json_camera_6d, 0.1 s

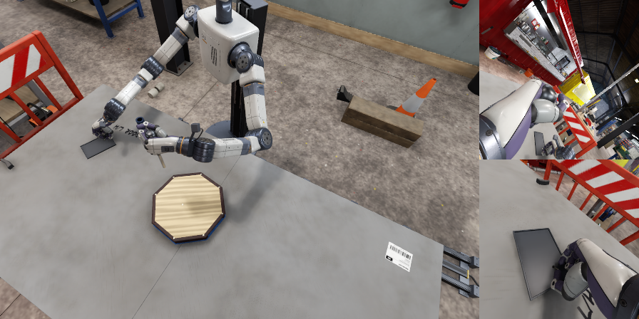R -704 -109 1271, -7 70 71, -99 -13 3, 4, tips 18 33 106, 18 61 108, 6 43 74, -10 40 66, -21 39 59. L -327 -111 810, -71 -64 29, 68 -51 53, 0, tips 36 -63 103, 20 -35 70, 5 -34 71, -9 -30 66, -22 -29 65. Base. Camera 1048, 5 -54 -84
{"right": {"position": [-0.704, -0.109, 1.271], "rotation": [-0.117, 0.701, -0.703, -0.991, -0.133, 0.031], "gripper": 0.004, "thumb": [0.018, 0.033, 0.106], "index": [0.018, 0.061, 0.108], "middle": [0.006, 0.043, 0.074], "ring": [-0.010, 0.040, 0.066], "little": [-0.021, 0.039, 0.059]}, "left": {"position": [-0.327, -0.111, 0.810], "rotation": [0.186, -0.577, -0.795, 0.675, -0.513, 0.530], "gripper": 0.000, "thumb": [0.036, -0.063, 0.103], "index": [0.020, -0.035, 0.070], "middle": [0.005, -0.034, 0.071], "ring": [-0.009, -0.030, 0.066], "little": [-0.022, -0.029, 0.065]}, "base": [0.000, 0.000, 0.000]}

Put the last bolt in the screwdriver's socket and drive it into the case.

{"right": {"position": [-0.703, -0.110, 1.271], "rotation": [-0.116, 0.701, -0.703, -0.991, -0.133, 0.031], "gripper": 0.004, "thumb": [0.018, 0.033, 0.106], "index": [0.018, 0.061, 0.108], "middle": [0.006, 0.043, 0.074], "ring": [-0.010, 0.040, 0.066], "little": [-0.022, 0.039, 0.060]}, "left": {"position": [-0.329, -0.146, 0.834], "rotation": [0.191, -0.566, -0.802, 0.741, -0.453, 0.496], "gripper": 0.000, "thumb": [0.034, -0.066, 0.101], "index": [0.022, -0.043, 0.056], "middle": [0.005, -0.044, 0.056], "ring": [-0.010, -0.042, 0.055], "little": [-0.023, -0.041, 0.047]}, "base": [0.000, 0.000, 0.000]}
